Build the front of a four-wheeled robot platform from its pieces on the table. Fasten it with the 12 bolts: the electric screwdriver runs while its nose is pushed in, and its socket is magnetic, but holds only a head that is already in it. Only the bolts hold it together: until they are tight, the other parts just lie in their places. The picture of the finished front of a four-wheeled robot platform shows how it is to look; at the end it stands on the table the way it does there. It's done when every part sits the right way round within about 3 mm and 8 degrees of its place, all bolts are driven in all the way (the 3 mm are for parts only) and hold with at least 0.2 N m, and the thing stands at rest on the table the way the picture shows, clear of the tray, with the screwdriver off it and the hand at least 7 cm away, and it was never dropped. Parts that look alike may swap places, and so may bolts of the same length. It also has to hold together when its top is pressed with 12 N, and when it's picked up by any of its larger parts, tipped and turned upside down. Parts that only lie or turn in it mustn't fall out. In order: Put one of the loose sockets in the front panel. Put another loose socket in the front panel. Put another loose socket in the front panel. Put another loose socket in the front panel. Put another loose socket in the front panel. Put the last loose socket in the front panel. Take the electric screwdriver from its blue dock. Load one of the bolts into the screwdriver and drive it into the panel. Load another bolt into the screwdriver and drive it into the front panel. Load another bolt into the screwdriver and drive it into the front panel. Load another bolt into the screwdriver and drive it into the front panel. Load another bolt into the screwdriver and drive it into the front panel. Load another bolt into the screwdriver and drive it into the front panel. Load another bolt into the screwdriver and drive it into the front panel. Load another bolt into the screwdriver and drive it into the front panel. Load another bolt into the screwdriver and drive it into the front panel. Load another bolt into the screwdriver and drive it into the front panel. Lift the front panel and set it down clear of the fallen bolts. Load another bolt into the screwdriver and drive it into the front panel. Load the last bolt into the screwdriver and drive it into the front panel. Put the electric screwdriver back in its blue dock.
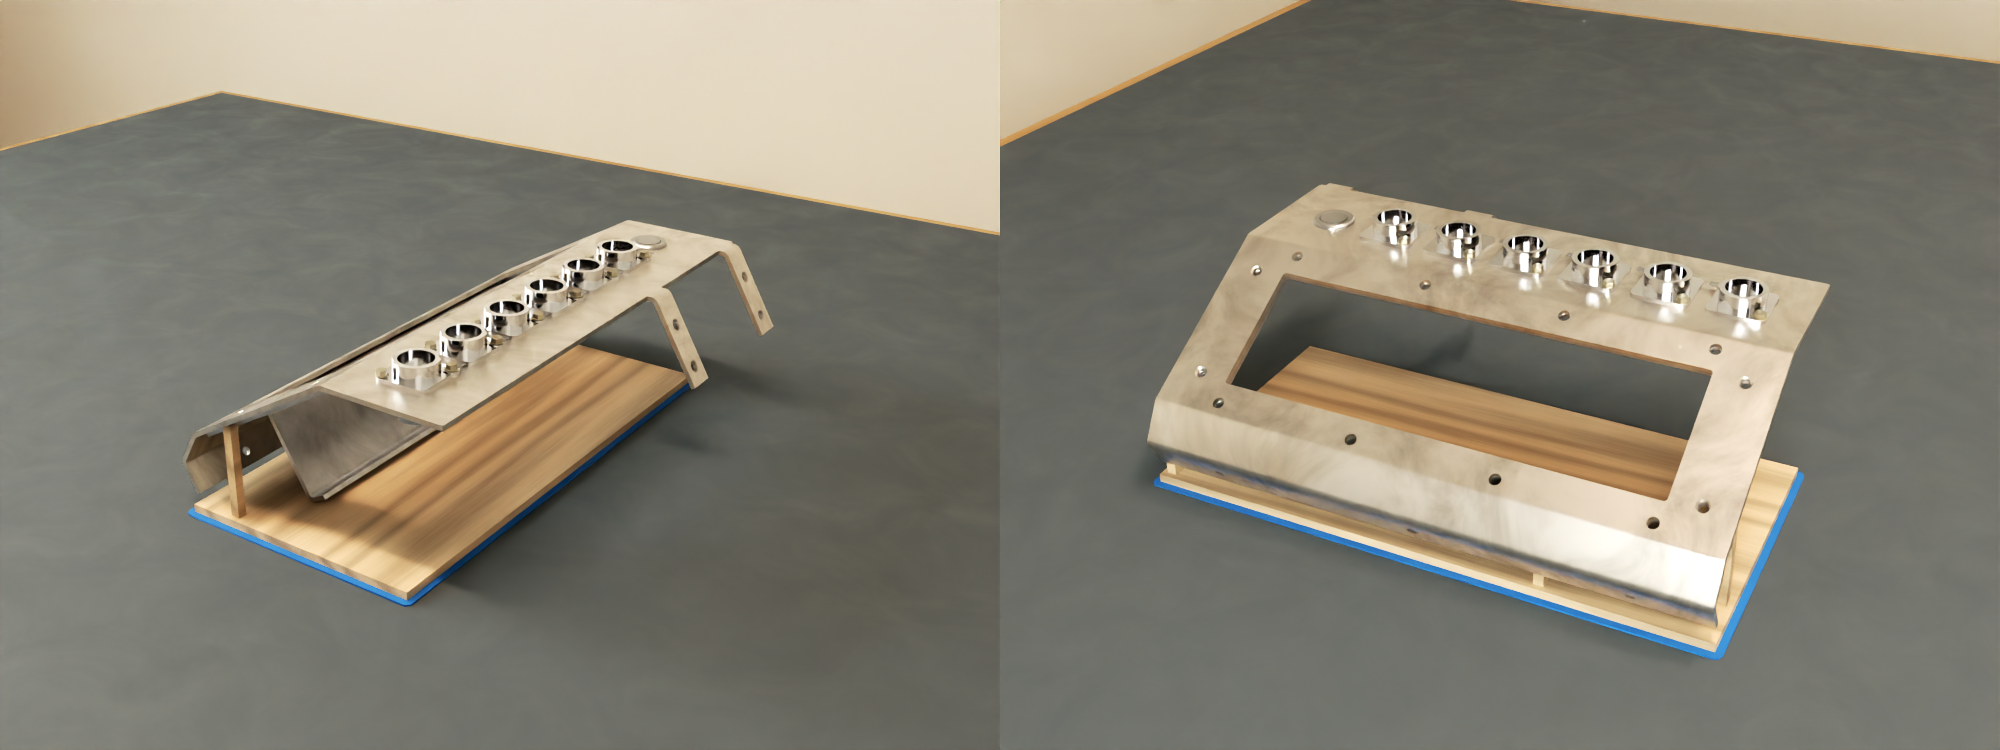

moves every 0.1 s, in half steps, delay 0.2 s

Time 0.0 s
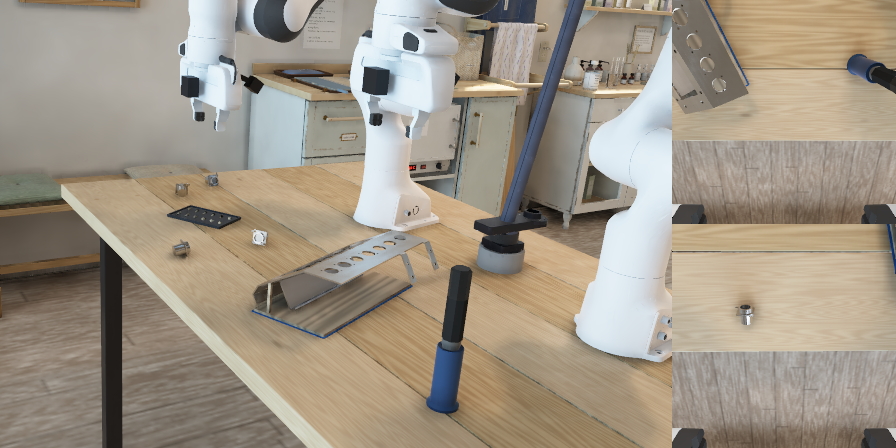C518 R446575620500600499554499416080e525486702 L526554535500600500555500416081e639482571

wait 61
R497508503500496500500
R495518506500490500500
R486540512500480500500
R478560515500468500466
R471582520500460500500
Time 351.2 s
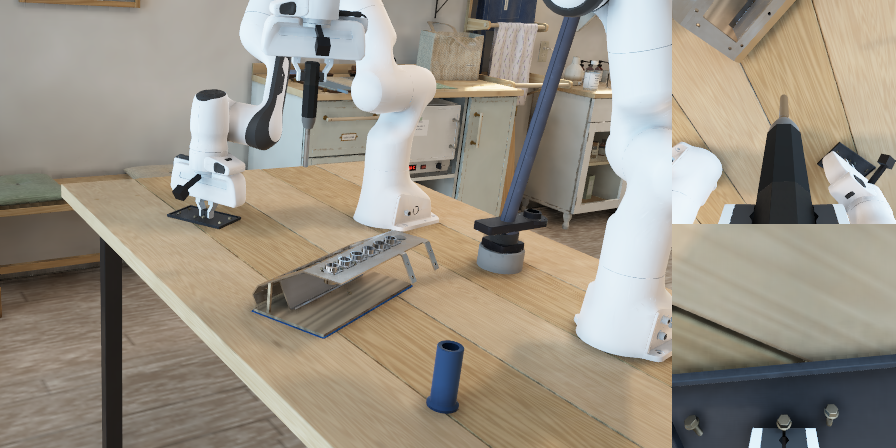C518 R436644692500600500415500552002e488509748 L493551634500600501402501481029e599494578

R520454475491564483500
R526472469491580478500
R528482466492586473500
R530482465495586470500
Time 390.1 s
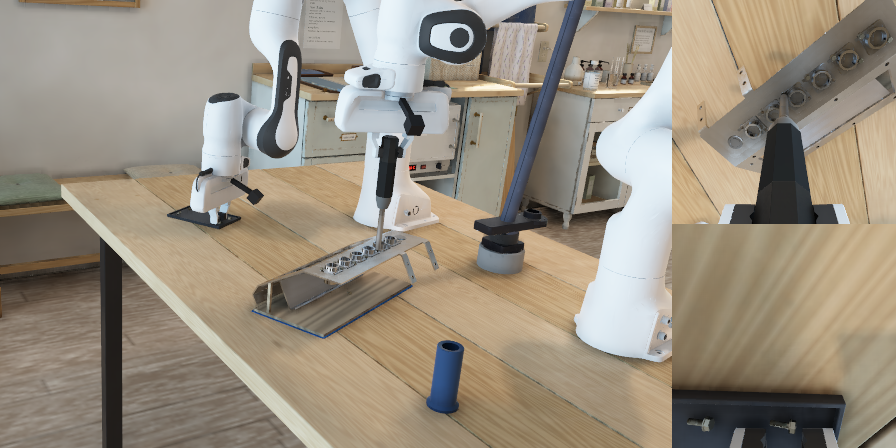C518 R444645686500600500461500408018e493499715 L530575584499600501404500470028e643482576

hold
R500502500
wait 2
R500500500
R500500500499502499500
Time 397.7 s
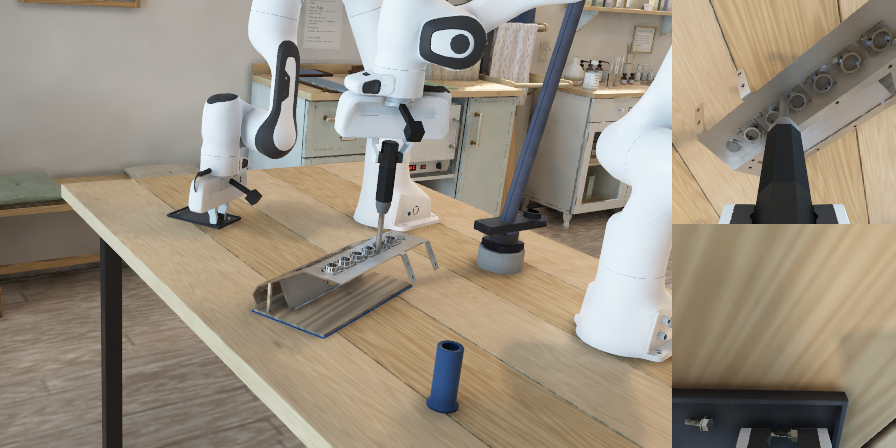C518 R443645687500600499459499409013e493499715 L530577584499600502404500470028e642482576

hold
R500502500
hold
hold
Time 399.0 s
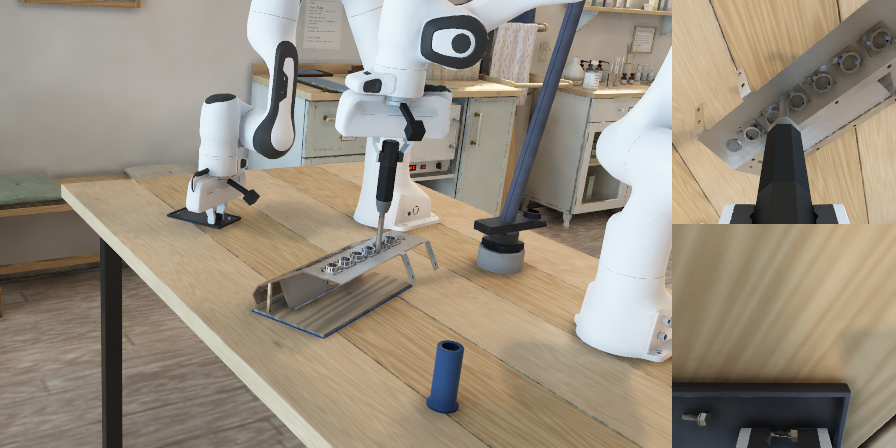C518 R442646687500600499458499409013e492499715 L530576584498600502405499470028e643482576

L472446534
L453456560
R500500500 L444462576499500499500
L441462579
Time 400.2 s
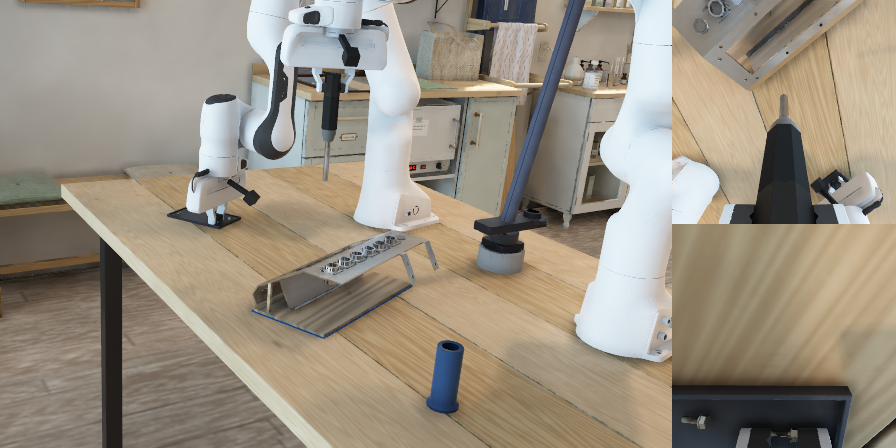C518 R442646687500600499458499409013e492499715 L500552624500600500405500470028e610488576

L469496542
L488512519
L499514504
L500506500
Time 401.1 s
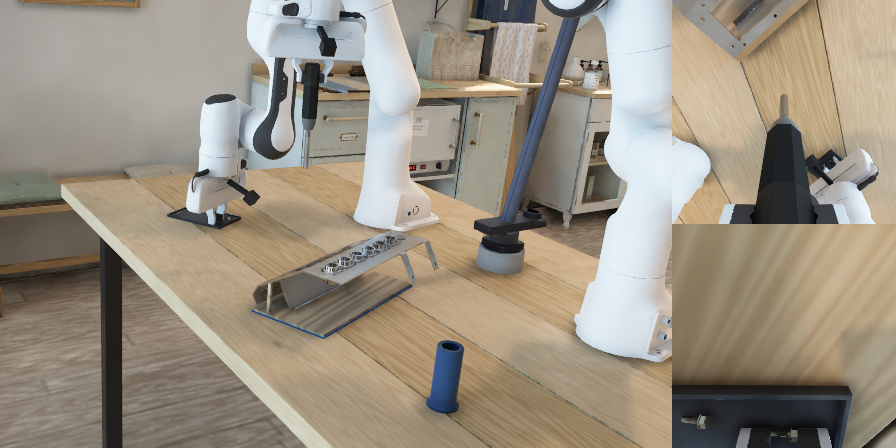C518 R442646687500600499458499409013e492500715 L493552634500600500404500471028e599494578

hold
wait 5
R500498500
R500488500500498500500
R500476500500494500500
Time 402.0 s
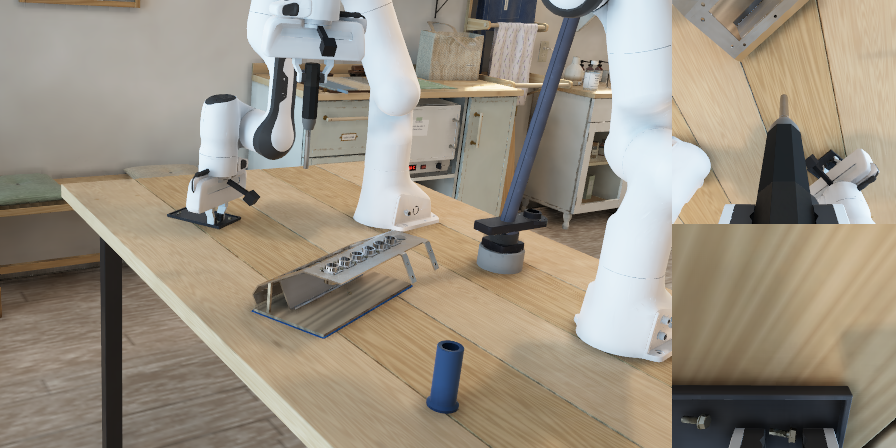C518 R442646687500600499458499409019e492500715 L493552634500600500404500471028e599494578

R500478500501474501500
R501490501500450500497
R501498501500432500500
R501498501500426500500 L500498500
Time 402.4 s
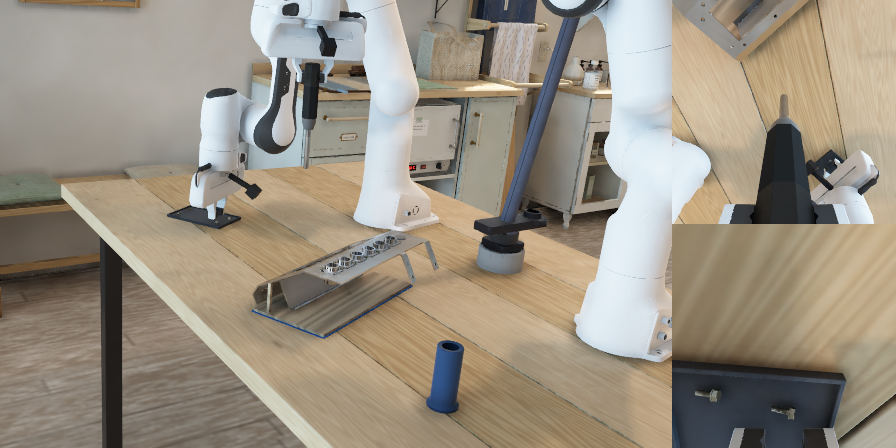C518 R442642687499600500471500404019e495497716 L493552634501600500404500471028e599494578

R501500499500422500497
R500500500500422500500
R500500503500424500497
R500500503500424500500e496504528
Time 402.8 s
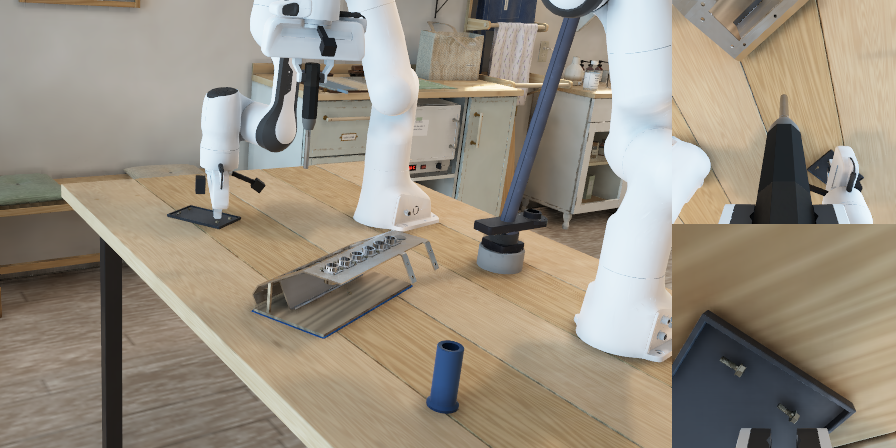C518 R443642687499600500527500404013e494497720 L493552634500600500404500471028e599494578

R501500501500424500500
R503500500499424499500
R501498499497424500500
R501500501499422501500
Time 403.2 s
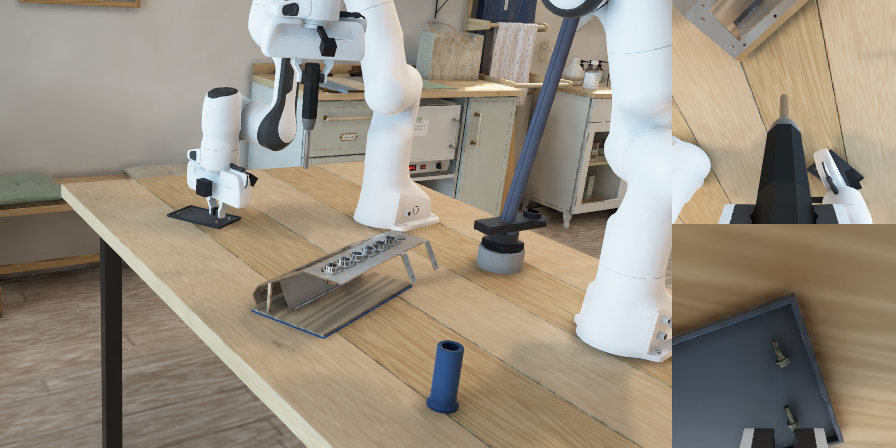C518 R443642687499600500576501434010e493498725 L493552634500600500404500471028e599494578

R501500501500422500500
R501500501500424500500
R500500500500424500500
R500500500500424500500
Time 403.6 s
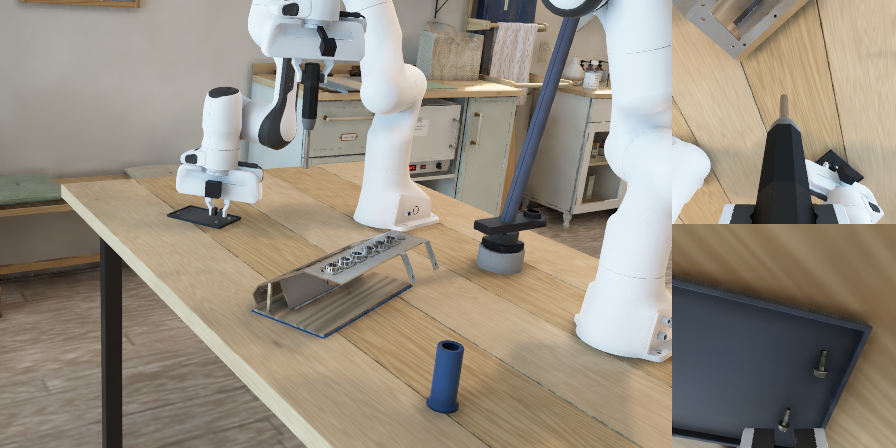C518 R443642688500600499599500487010e493499730 L493552634500600500404500471028e599494578

R500500503500424500500e497508530
R500500503500424500500
R500500503500422500500
R501500501500422500500
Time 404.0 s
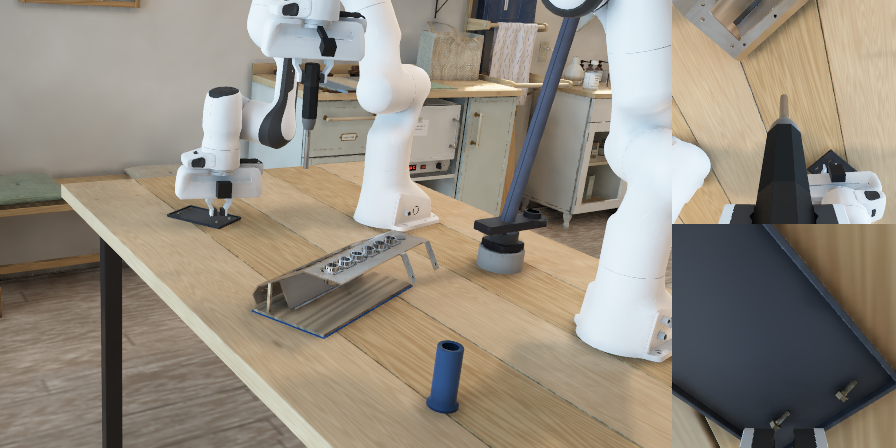C518 R443642688500600499590501543010e492501735 L493552634500600500404500471028e599494578

R501500501500424500500
R501500501499424499500
R501500501499424499500e498512528
R501500501500424500500
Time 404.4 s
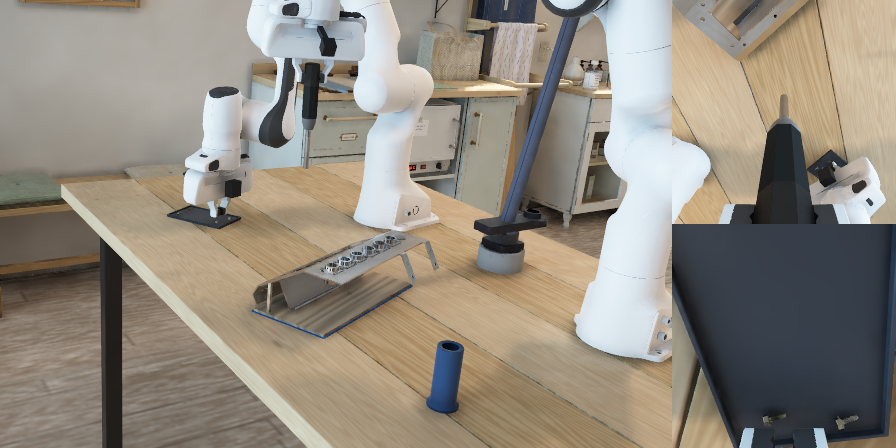C518 R443642688500600499544501590010e492503740 L493552634500600500404500471028e599494578

R500500500500422500500
R501500501500422500500
R501500501500424500500
R501500501500424500500e501512525
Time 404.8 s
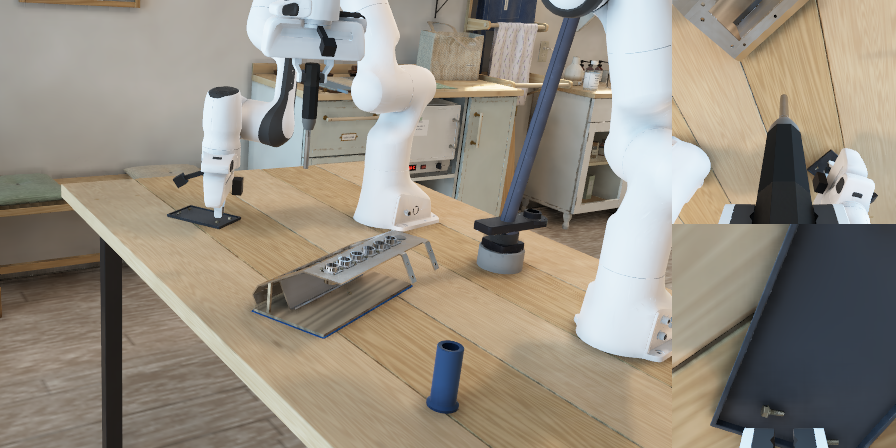C518 R444642688500600499495501600010e492504744 L493552634500600500404500471028e599494578

R501500501500424500500
R500500503500424500500
R500498500500424500500
R501500501500430500500
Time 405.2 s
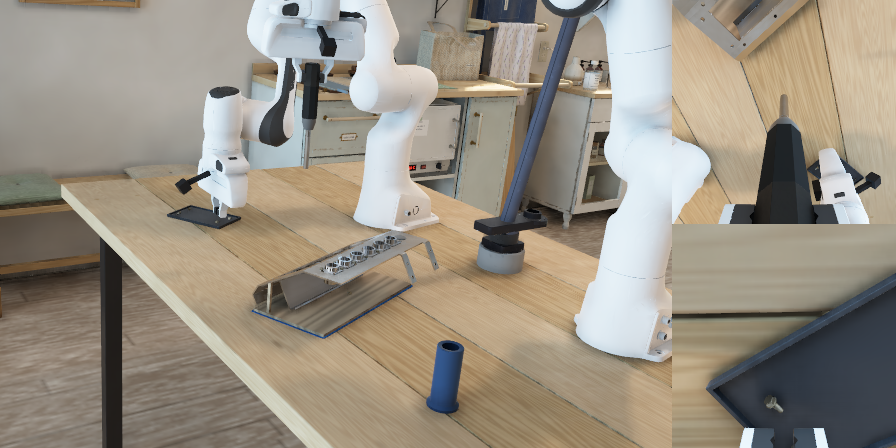C518 R444642689500600500435500576010e492507750 L493552634500600500404500471028e599494578

R501500501500446500500
R500502500500466500500
R500500500500484500500
hold
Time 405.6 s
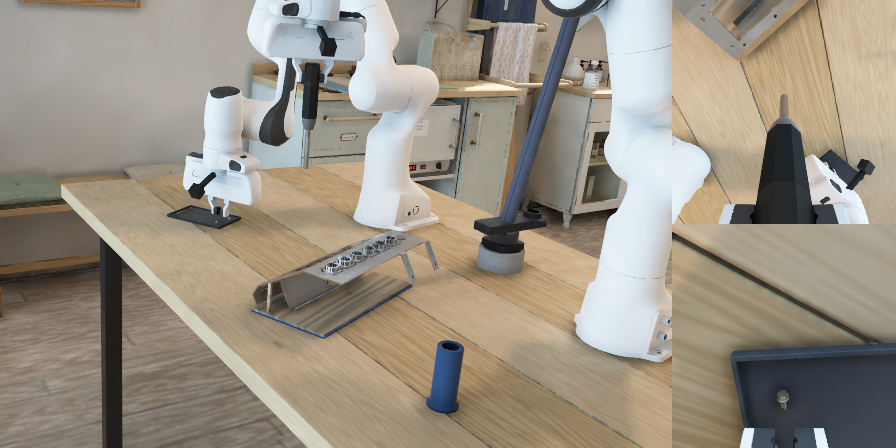C518 R444642689500600500411500545010e492508752 L493552634500600500404500471028e599494578

hold
hold
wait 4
R500502500
R499506501e495510509
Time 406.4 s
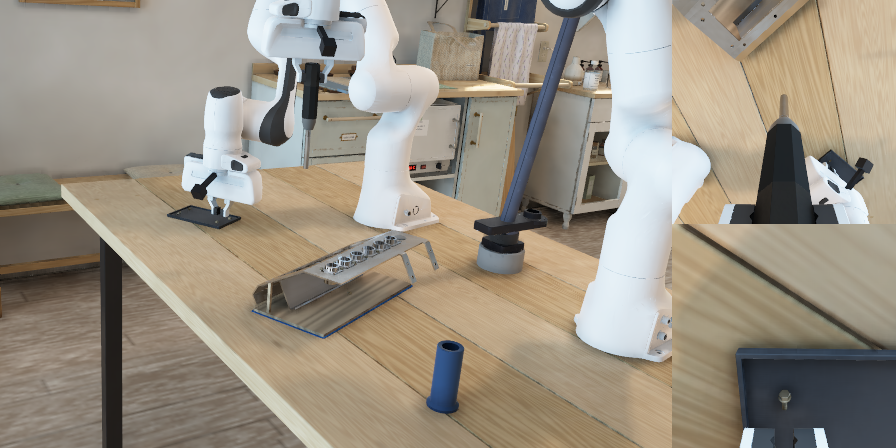C518 R444642689500600500409500542010e492508752 L493552634501600500404500471028e599494578

R497510500500502500500
hold
R501502499
hold
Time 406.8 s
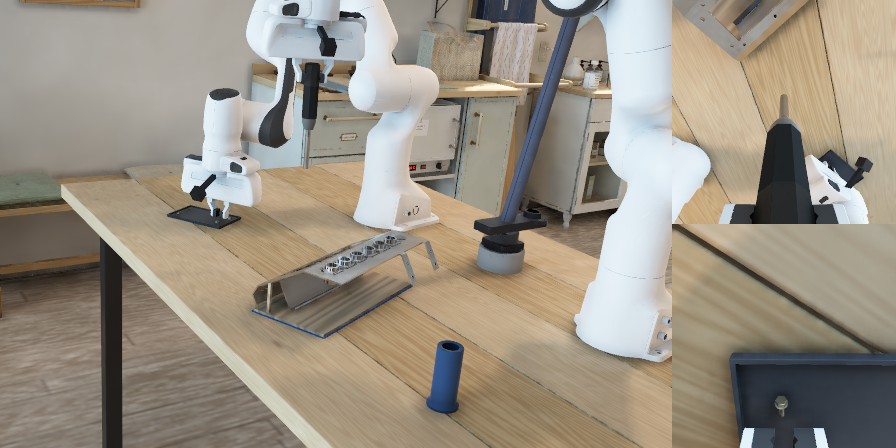C518 R444643689500600500409500542010e491510753 L493552634500600500404500471028e599494578

hold
R500500500
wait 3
R500502500
hold
R500502500
R500502500
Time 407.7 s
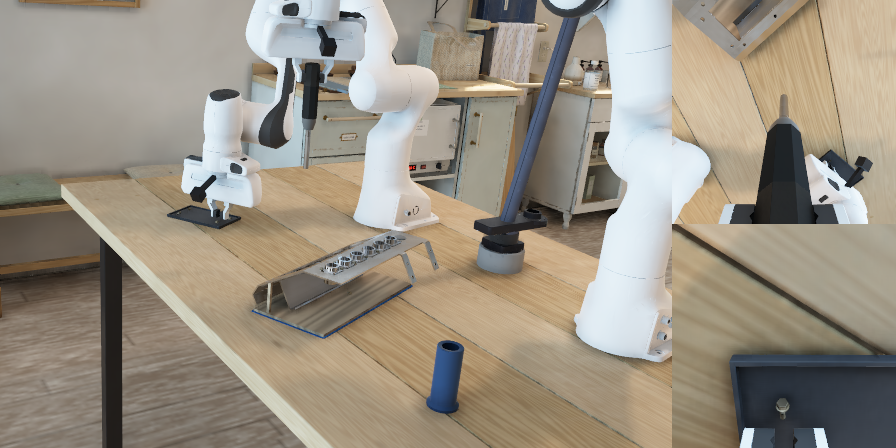C518 R444644689500600500409500543010e491510753 L493552634500600500404500471028e599494578

R501504499
R501504499499498501500
R501504499
hold
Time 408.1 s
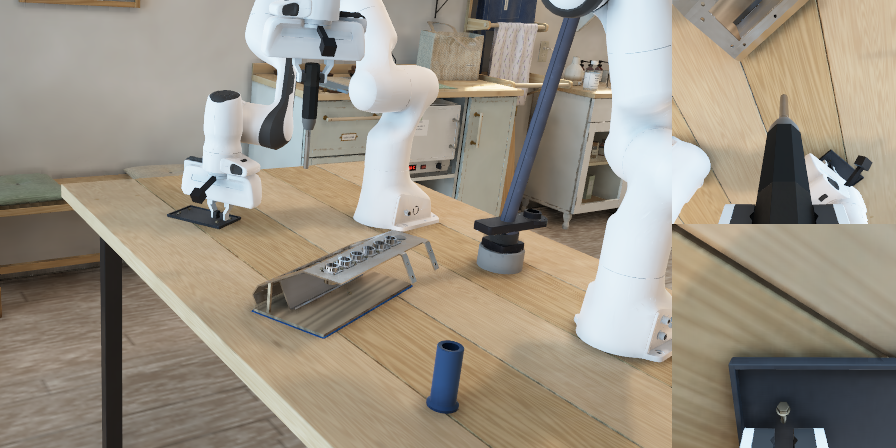C518 R444644689500600500409500542010e490510753 L493552634500600500404500471028e599494578

R500502500
R499502501
hold
R500502500
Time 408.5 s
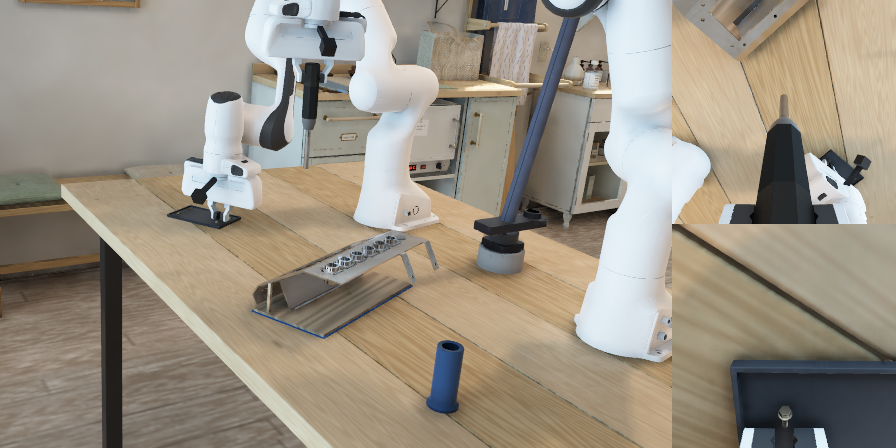C518 R444645689499600499409500542010e490511753 L493552634500600500404500471028e599494578

hold
R500502500
hold
hold
hold
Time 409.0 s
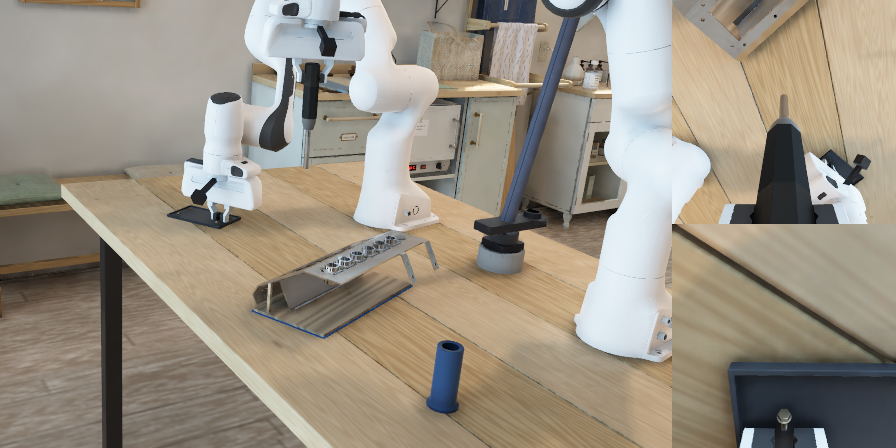C518 R444645689500600499409500542010e490511754 L493552634500600500404500471028e599494578

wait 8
R500502500
hold
R500502500
hold
hold
hold
hold
